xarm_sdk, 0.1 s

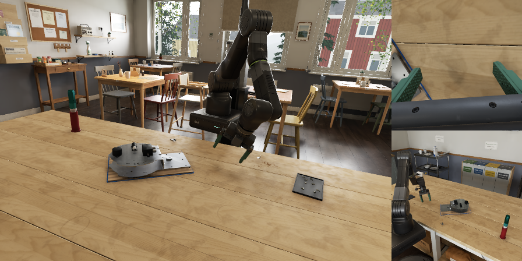R 448 262 829, -12 -44 -89, -27 88 -40, 110. Base. Camera 1258 608 1227, -80 -50 -34, -55 84 5
arm.set_servo_cartesian([447.7, 262.4, 828.6, -155.8, -13.2, -168.8])
arm.set_gripper_position(847)
base.move(0.0, 0.0, 0.0)

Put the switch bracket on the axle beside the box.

arm.set_servo_cartesian([408.3, 294.0, 823.7, -159.3, -19.7, -158.8])
